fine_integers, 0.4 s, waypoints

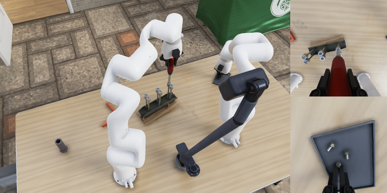R 486 -521 30, -5 9 -99, -88 -48 0, 3. L 418 -82 382, 0 -1 -100, 0 -100 1, 34. Camera -383 346 1256, 57 -19 -80, -35 -94 -2
48648,-52109,2963,-26548,15734,1382,284,41768,-8186,38183,31318,40,-70,3404

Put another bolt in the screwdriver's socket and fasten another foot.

48645,-52113,3265,-26477,15682,1401,0,41872,-8234,37583,31406,-4,76,0
